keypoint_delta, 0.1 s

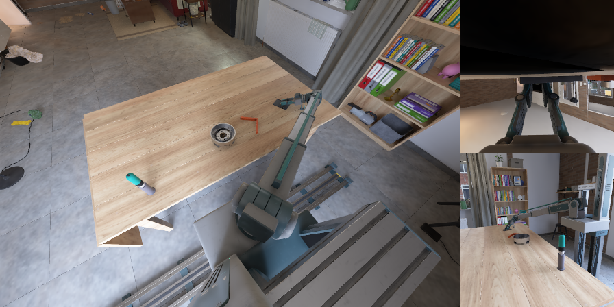R 417 822 972, -84 47 29, -32 0 -95, 18. Base. Camera 844, 0 85 52, 100 0 0

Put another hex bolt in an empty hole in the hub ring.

R500503500
